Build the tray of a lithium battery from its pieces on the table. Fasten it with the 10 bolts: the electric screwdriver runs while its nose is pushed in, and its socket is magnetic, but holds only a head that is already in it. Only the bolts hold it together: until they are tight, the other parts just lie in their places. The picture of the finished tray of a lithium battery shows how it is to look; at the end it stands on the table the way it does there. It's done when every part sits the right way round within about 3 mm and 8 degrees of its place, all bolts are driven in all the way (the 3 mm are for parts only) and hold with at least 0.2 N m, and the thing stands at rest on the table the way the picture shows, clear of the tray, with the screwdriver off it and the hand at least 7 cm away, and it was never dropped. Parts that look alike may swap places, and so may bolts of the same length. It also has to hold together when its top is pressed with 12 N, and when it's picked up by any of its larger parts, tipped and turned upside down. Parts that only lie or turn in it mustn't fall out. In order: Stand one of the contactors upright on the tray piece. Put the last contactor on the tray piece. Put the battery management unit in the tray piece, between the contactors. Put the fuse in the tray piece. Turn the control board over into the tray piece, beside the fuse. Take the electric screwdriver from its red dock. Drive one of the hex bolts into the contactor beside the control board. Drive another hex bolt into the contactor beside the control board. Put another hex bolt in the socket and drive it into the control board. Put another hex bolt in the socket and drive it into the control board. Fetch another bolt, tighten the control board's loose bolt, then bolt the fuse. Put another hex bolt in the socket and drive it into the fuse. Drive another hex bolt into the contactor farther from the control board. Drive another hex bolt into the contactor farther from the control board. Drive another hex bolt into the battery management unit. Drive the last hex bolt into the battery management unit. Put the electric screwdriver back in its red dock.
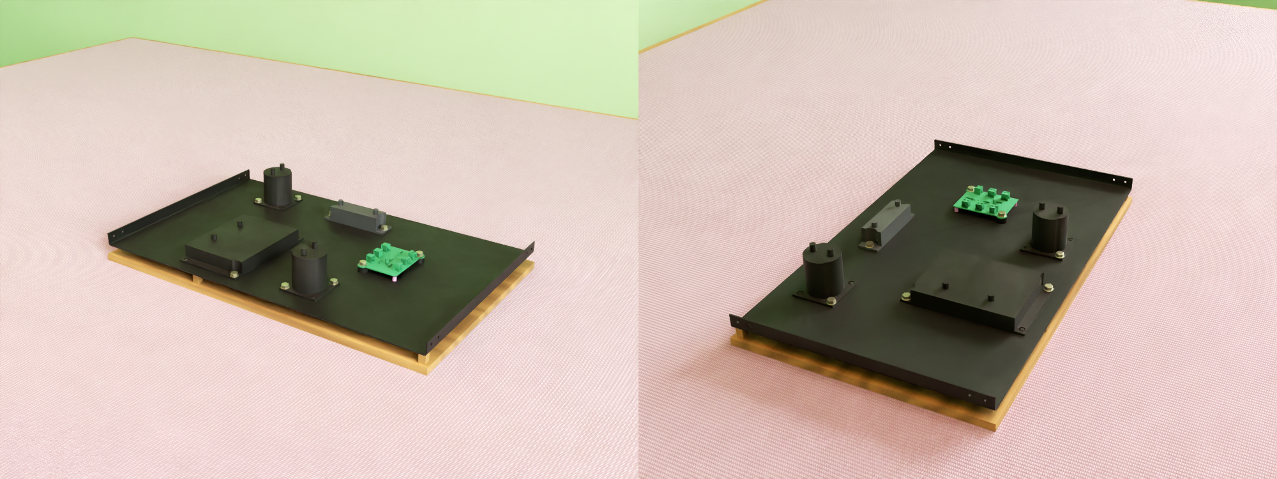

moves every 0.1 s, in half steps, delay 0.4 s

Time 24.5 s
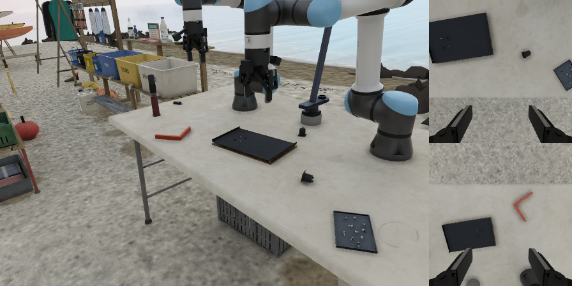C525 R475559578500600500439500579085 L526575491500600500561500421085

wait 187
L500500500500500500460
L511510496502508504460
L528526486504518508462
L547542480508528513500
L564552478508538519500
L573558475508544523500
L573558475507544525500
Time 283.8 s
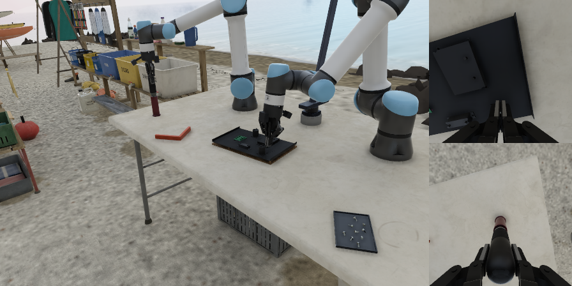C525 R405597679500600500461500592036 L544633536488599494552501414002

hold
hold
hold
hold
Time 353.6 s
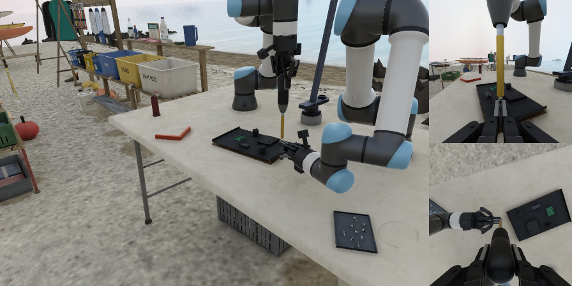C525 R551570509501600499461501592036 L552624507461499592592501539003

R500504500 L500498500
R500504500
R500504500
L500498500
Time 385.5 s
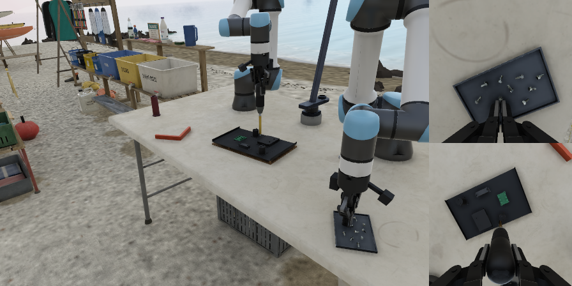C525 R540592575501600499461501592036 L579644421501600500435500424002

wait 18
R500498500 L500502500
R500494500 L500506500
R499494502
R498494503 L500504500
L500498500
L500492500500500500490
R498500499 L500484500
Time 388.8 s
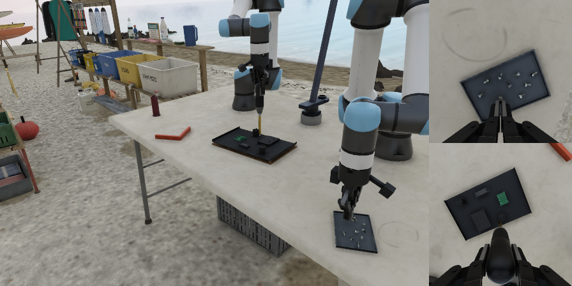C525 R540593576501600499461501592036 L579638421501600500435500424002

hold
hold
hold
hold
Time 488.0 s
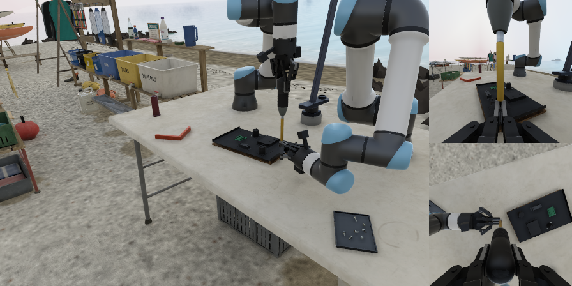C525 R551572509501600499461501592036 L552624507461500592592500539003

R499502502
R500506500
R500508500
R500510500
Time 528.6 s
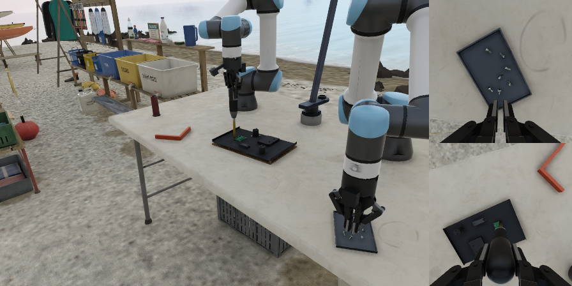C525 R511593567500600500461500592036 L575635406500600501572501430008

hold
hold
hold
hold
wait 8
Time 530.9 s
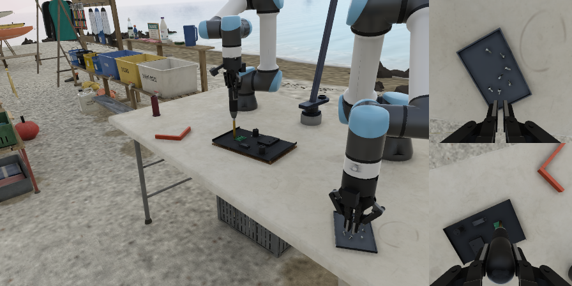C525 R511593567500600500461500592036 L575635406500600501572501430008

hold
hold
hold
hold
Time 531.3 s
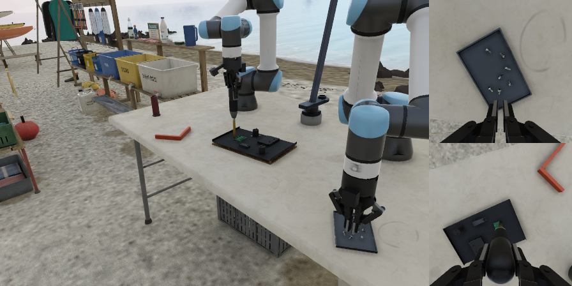C525 R511593567500600500461500592036 L575635406500600501572501430008

hold
hold
hold
hold
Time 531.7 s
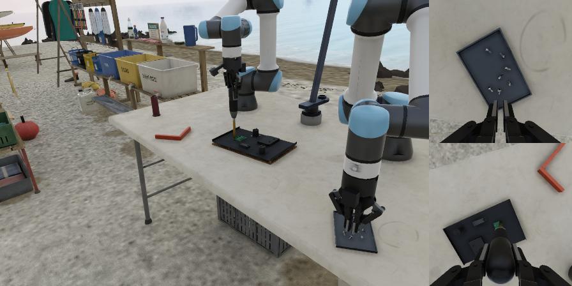C525 R511593567500600500461500592036 L575635406500600501572501430008

hold
hold
hold
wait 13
R500494500
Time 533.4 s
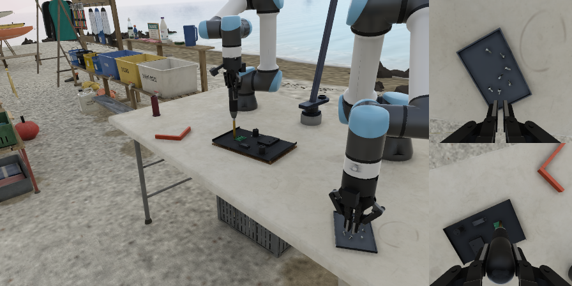C525 R511593567500600500461500592036 L575635406500600501572501430008

R500486500
R500478500
R502470501
R500462500
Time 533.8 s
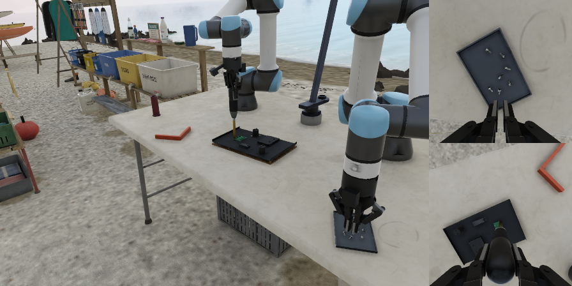C525 R511593567500600500461500592036 L575635406500600501572501430008

R500450497
R498450499
R500456500
R500474500
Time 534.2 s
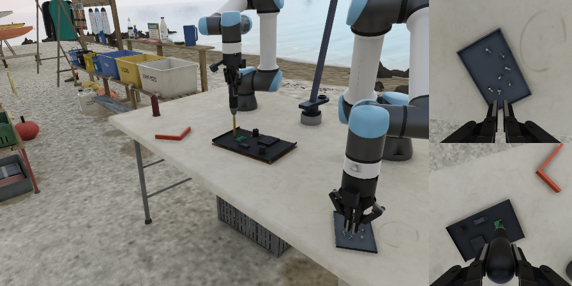C525 R511588568500600500461500592036 L575635406500600501572501430008

hold
R500498500
hold
hold
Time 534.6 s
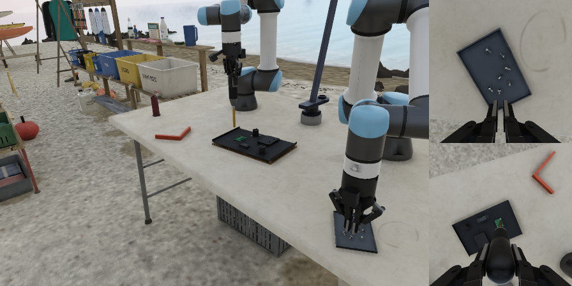C525 R511579567500600500461500592036 L575635406500600501572501430008

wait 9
L500502500500502500500
L500506500
L497510500500504500500
L497512500500504500500
L499512502500504500500
L499510502500504500500
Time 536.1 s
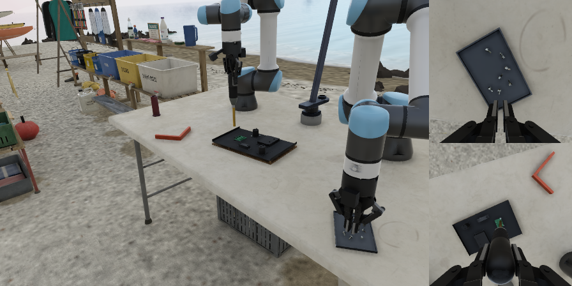C525 R511578567500600500461500592036 L575636406500600501571501430008

L499510502500504500500
L499512502500504500500
L499512502500504500500
L499510502500504500500
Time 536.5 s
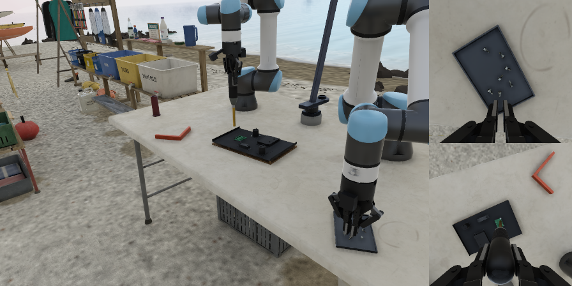C525 R511578567500600500461500592036 L574638406500600501569501427008

L497510500
L497510500500502500500
L500510500
L500508500
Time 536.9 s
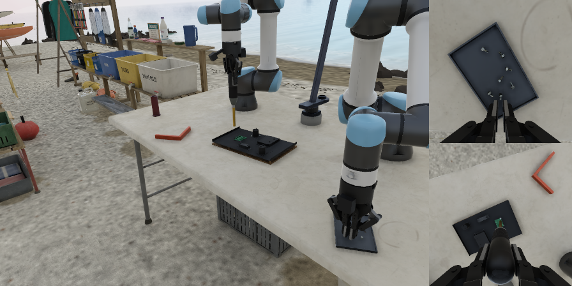C525 R511578567500600500461500592036 L574641406500600501567501426008

L500506500
L500504500
L502504501
hold
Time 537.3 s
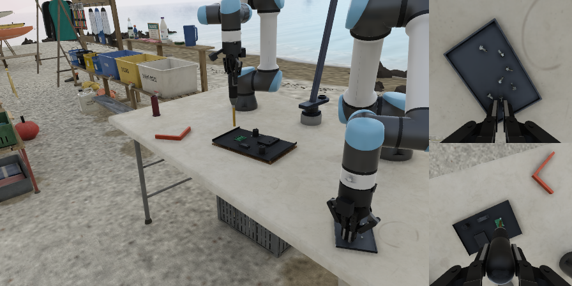C525 R511578567500600500461500592036 L574643406500600501566501425008

hold
hold
hold
hold
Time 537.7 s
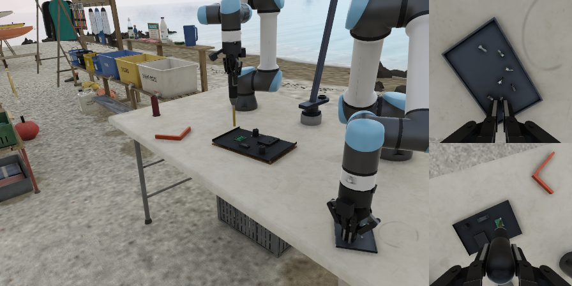C525 R511578567500600500461500592036 L574643406500600501566501425008

hold
hold
hold
hold
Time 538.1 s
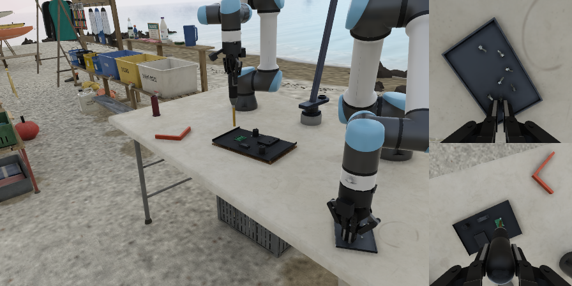C525 R511578567500600500461500592036 L574643406500600501566501425008

hold
hold
hold
hold
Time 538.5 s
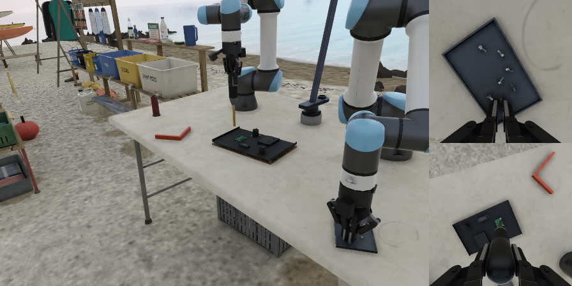C525 R511578567500600500461500592036 L574643406500600501566501425008

hold
hold
hold
hold
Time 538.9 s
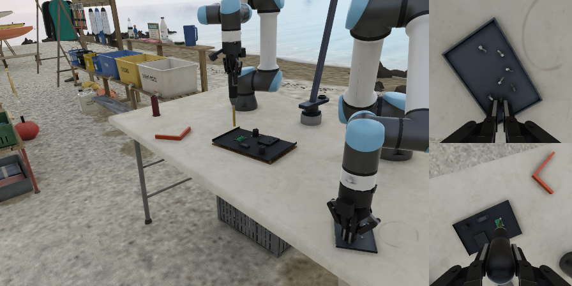C525 R511578567500600500461500592036 L574643406500600501566501425008

hold
hold
hold
hold
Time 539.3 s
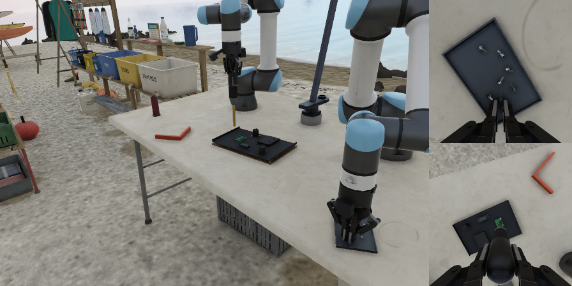C525 R511578567500600500461500592036 L574643406500600501566501425008

hold
hold
hold
hold
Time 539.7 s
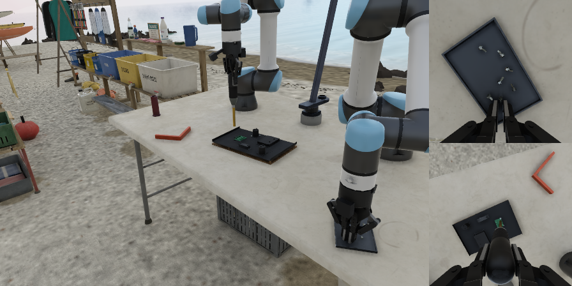C525 R511578567500600500461500592036 L574643406500600501566501425008

hold
hold
hold
L500504500
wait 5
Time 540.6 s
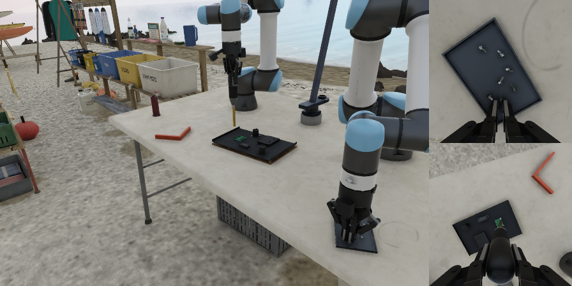C525 R511578567500600500461500592036 L574643406500600501566501425008

hold
hold
hold
hold
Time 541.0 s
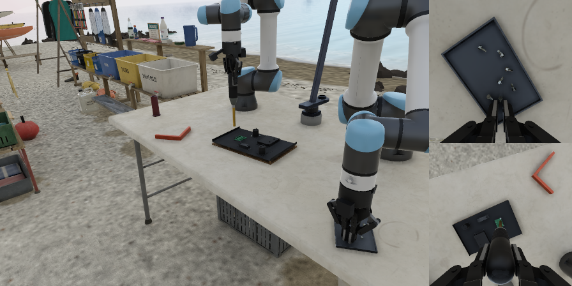C525 R511578567500600500461500592036 L574643406500600501566501425008

hold
hold
hold
hold
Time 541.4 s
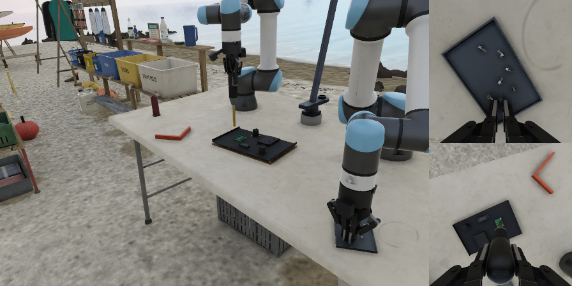C525 R511578567500600500461500592036 L574643406500600501566501425008

hold
hold
hold
hold
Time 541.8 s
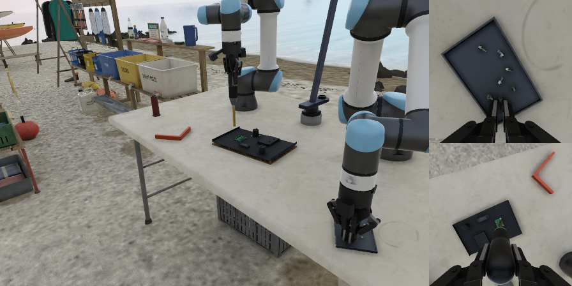C525 R511578567500600500461500592036 L574643406500600501566501425008

hold
hold
hold
L500504503495500504500
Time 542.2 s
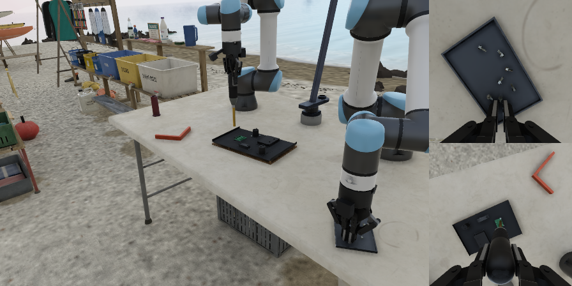C525 R511578567500600500461500592036 L574643406500600501566501425008

L502504504492500507500
L502504504495500506500
hold
hold
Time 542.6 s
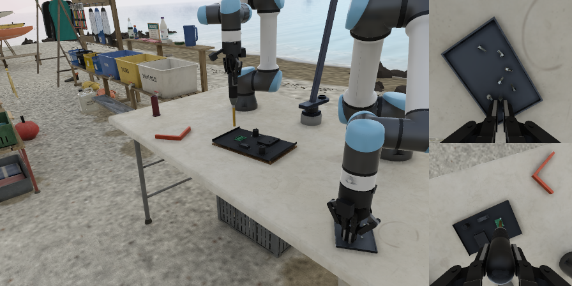C525 R511578567500600500461500592036 L574643406500600501566501425008

hold
hold
hold
hold
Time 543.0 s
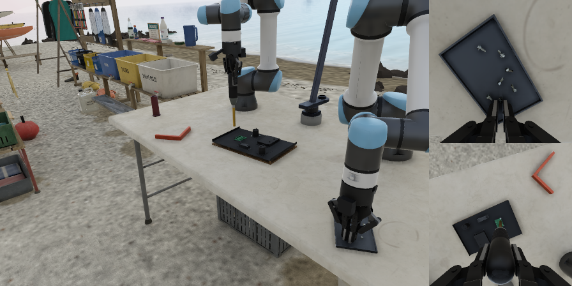C525 R511578567500600500461500592036 L574643407496600497566500425008

hold
hold
hold
hold
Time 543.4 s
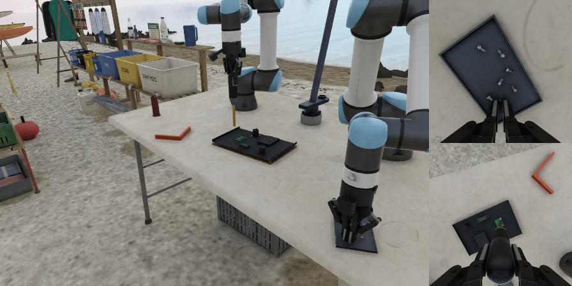C525 R511578567500600500461500592036 L574643407496600497566500425007

hold
hold
hold
hold
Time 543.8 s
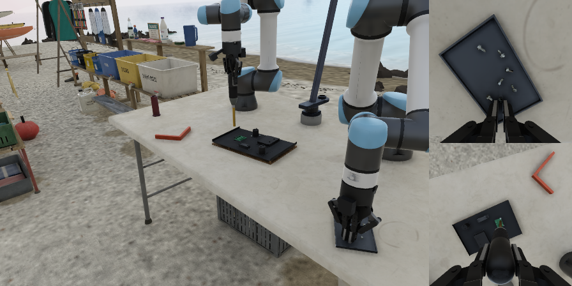C525 R511578567500600500461500592036 L574643407496600497566500425008

hold
hold
hold
L500504500500500500493
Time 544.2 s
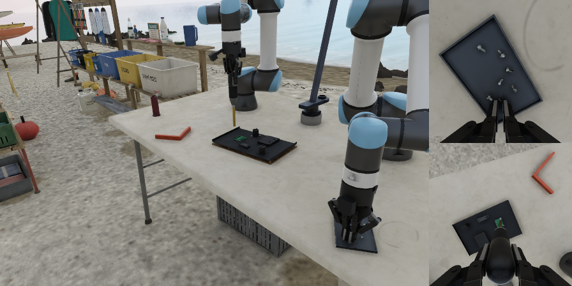C525 R511578567500600500461500592036 L574643407496600497566500425008

hold
hold
hold
hold
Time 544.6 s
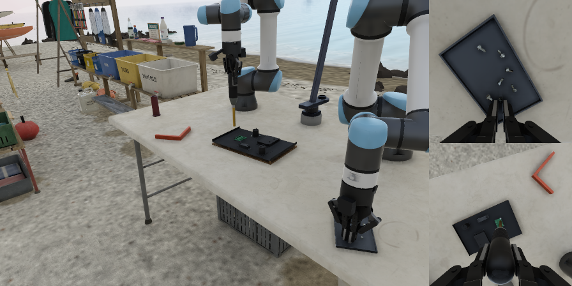C525 R511578567500600500461500592036 L574643407496600497566500425008

hold
hold
hold
L502504501500500500507
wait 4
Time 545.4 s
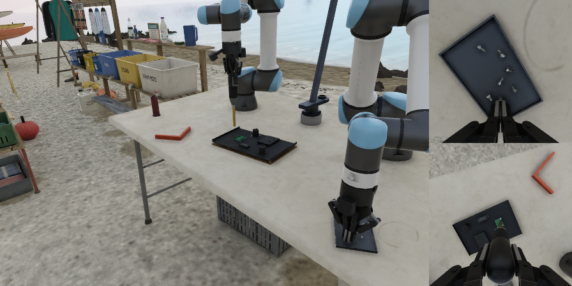C525 R511578567500600500461500592036 L574643407496600497566500425002

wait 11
L500506500
L500510500
L500510500
hold
L500508500
L500502500
L500494500500500500490
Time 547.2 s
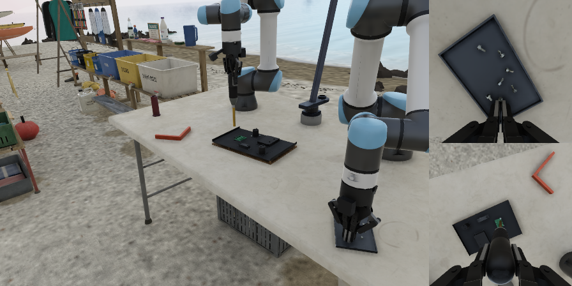C525 R511578567500600500461500592036 L574644407497600497566500425002

L500484500
L500476500
L500474500
L500476500
L500482500
L500490500
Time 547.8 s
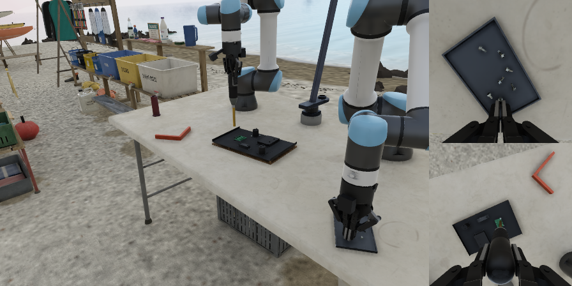C525 R511578567500600500461500592036 L574641407497600497566500425002

hold
hold
hold
hold
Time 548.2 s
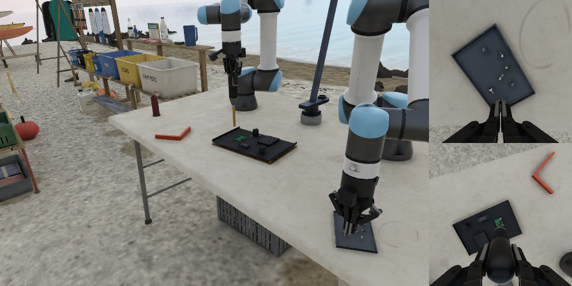C525 R511578567500600500461500592036 L574637407497600497566500425002

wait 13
L499498502
L496490515508494503500
L492480534515488506500
L485478564527480507500
L479482592540470510500
L477488605549466511500
L478494610553466509500
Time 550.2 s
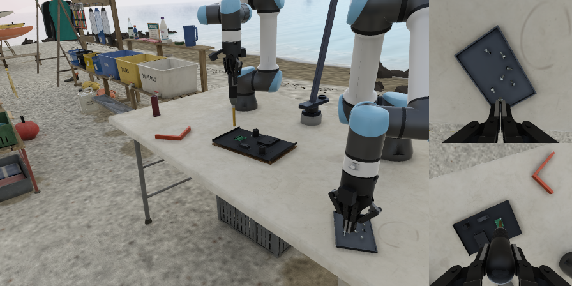C525 R511578567500600500461500592036 L574635409495600501568504427002

L478494611555466506500
L477490605555468503500
L476488607557468500500
L476488607560470497500
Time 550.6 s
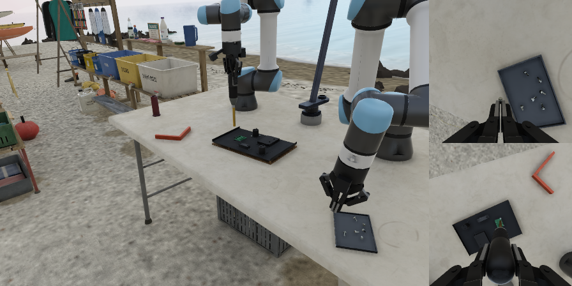C525 R511578567500600500461500592036 L570632426487596523579524444002

L477488608561472495500
L477486608559476494500
L477486608559480491500
L477488608561482488500
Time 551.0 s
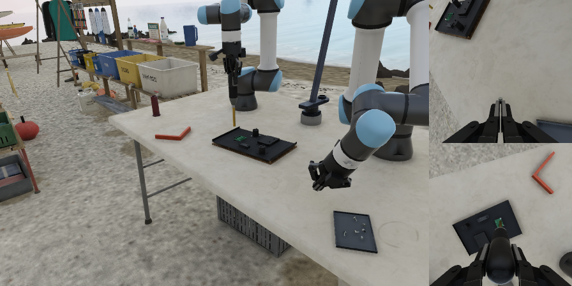C525 R511578567500600500461500592036 L565630449475581553589541479002

L475488604562484487500
L476488602562486487500
L477490598561490485500
L475494594558494486500
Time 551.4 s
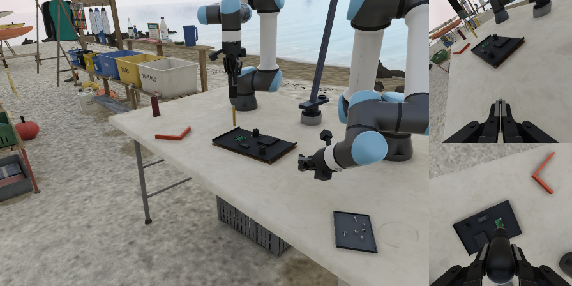C525 R511578567500600500461500592036 L560627473467554577592538514002

L481496573546496489500
L488494546532498491508
L494496521516500495500
L498500509
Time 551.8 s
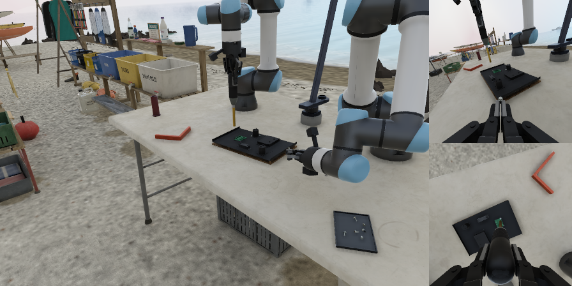C525 R511578567500600500461500592036 L554625498462515591592512537002

hold
hold
hold
hold
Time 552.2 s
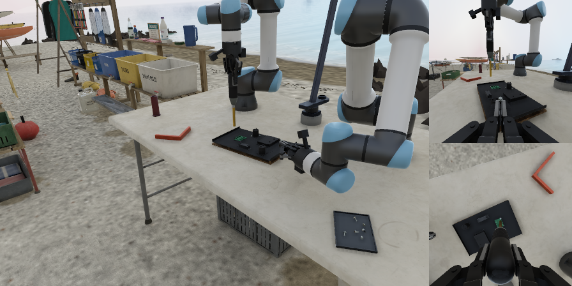C525 R511578567500600500461500592036 L551624506461500592592500539002

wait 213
R502498497
R514494481
R531488458
R544482438
R552480427
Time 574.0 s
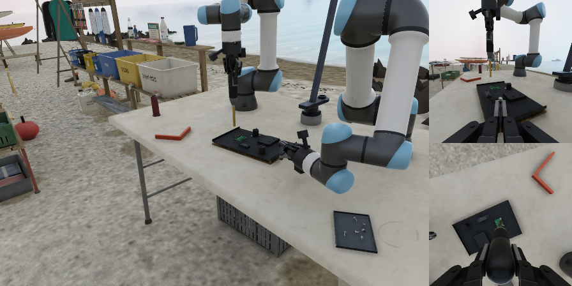C525 R511578567500600500461500592036 L551624507461499592592500539003

R557478420
R559476417
R559478414
R561478411
